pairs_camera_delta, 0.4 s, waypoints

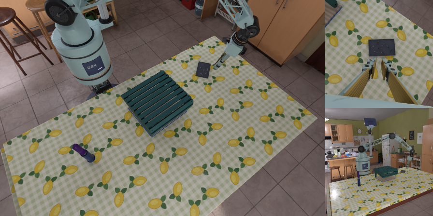R 386 -303 1268, -25 39 89, 43 -78 46, 20. Base. Camera 1050, 0 -50 -87

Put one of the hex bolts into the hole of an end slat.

position x=+5 y=+11 z=+31 rotation rx=+0.3 ry=+0.4 rz=-1.5 | base forward=+0 left=+0 turn_left=+0.0
